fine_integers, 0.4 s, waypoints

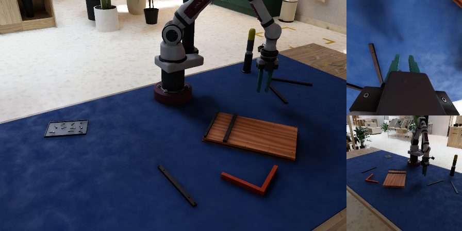R 240 302 63, 1 -1 -100, -50 -87 1, 24. Camera 1036 -634 653, -72 44 -53, 52 85 1
24008,30187,6307,30232,-8094,188,2364

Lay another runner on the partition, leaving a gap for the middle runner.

22115,42095,4994,30800,-6018,-23,2364
